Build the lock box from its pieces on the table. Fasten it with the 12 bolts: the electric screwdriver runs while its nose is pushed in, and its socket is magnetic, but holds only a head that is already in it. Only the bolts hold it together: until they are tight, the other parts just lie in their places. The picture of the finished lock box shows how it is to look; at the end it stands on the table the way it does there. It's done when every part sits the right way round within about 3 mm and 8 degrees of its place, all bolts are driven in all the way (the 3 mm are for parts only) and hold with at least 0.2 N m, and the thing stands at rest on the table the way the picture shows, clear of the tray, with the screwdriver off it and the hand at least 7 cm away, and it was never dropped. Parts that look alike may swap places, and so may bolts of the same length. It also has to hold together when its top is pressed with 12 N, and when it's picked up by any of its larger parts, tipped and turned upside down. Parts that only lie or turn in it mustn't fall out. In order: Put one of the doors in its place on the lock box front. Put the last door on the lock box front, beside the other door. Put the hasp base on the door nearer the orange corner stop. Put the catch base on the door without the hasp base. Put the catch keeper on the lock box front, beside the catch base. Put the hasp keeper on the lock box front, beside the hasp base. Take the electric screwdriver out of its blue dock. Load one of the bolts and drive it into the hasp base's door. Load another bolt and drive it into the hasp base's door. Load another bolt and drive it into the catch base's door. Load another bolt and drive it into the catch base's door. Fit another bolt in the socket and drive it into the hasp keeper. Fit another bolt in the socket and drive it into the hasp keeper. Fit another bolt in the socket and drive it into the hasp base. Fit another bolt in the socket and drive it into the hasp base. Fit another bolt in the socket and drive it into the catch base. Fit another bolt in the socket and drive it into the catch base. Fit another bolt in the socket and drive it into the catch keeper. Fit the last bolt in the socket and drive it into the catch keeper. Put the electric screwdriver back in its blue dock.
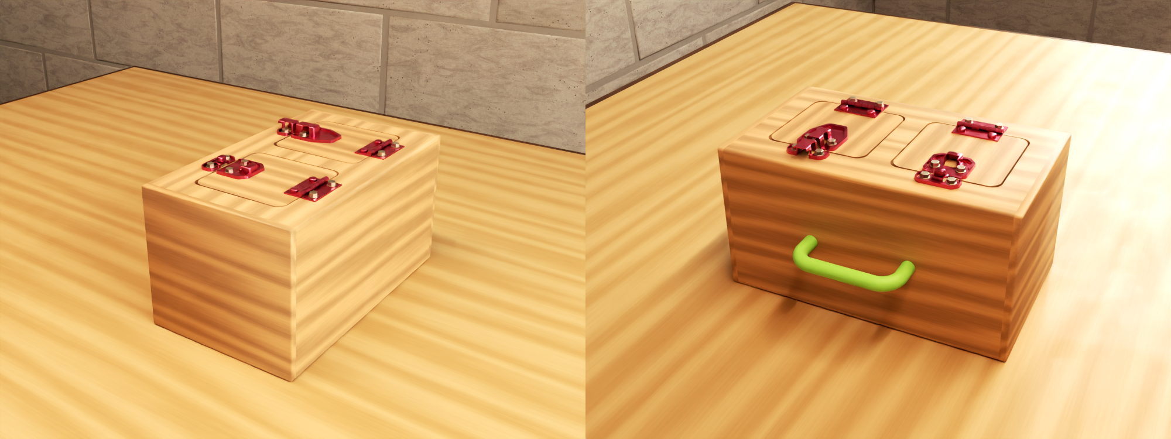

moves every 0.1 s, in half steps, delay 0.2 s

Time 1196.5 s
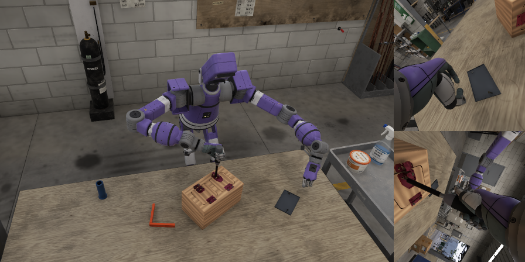C540 R544770505558533425577507563000t565596578i521530572m506527561r489524556e430742552 L657815514500600500542500591007t517469607i518437608m506457574r490460566e642764603

R500504500
hold
R498504501
R498504501
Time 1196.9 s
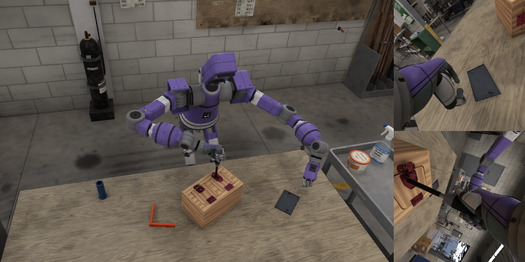C540 R544771505558533425577507563000t565596578i521530572m506527561r489524556e430743552 L657815514500600500542500591007t517469607i518437608m506457574r490460566e642764603

R499504503
R501502502
R500504500
R500504500
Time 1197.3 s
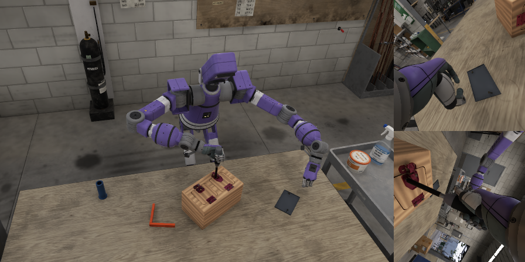C540 R543772505558533425577507563000t565596578i521530572m506527561r489524556e430743552 L657815514500600500542500591007t517469607i518437608m506457574r490460566e642764603

R500498500
hold
hold
hold
